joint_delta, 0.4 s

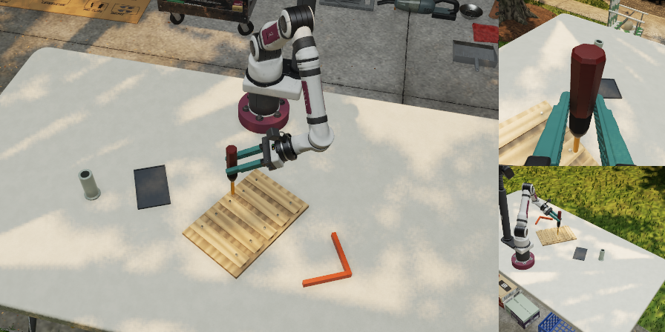R joints -31 37 105 -90 96 -73, 395 -7 205, 21 -88 -43, -95 -28 11, 27. Camera 1215 227 1241, -62 -14 -77, -23 97 1

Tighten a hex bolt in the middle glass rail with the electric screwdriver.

R506475548488464591473
